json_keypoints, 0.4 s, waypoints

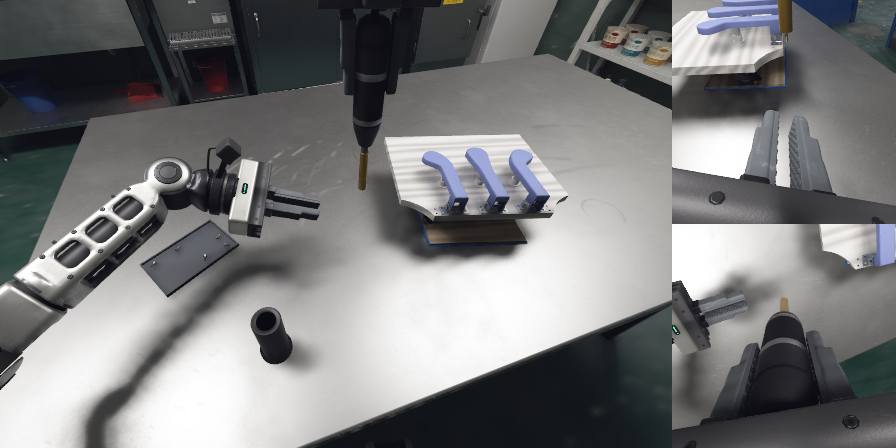R 463 -68 1075, 0 -1 -100, -4 -100 1, 37. L 468 9 872, -2 -96 -29, -96 10 -26, 11. Base. Head -4 48. Camera 119 -5 1220, 67 -5 -74, -7 -100 0
{"right": {"points": [463.0, -67.6, 1195.0, 463.9, -40.0, 1074.8, 461.8, -96.6, 1075.2]}, "left": {"points": [470.5, 124.3, 906.3, 453.2, 11.0, 867.7, 482.5, 7.9, 875.8]}, "base": [0.0, 0.0, 0.000], "head": [-0.071, 0.838]}

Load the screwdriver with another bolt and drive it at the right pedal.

{"right": {"points": [464.4, -163.1, 1195.1, 465.1, -140.6, 1075.0, 463.4, -187.2, 1075.3]}, "left": {"points": [488.6, 136.1, 914.6, 474.9, 33.8, 851.7, 495.1, 23.1, 872.0]}, "base": [-0.1, 0.0, 0.000], "head": [-0.073, 0.838]}
